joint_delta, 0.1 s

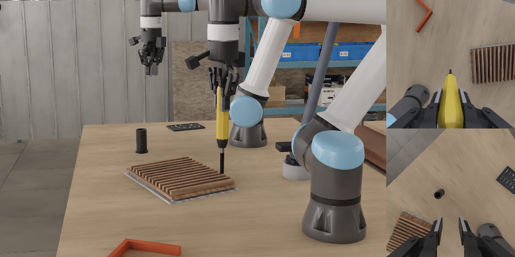R joints -18 -20 113 93 90 -158, 429 -402 301, 0 -1 -100, -64 -77 0, 30. L joints 3 -35 121 86 89 18, 304 269 300, 0 -2 -100, 25 -97 2, 29. Camera 569 1569 539, -14 -96 -23, -99 15 0

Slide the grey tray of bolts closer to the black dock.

R501500500500501500500 L446476504480505502490
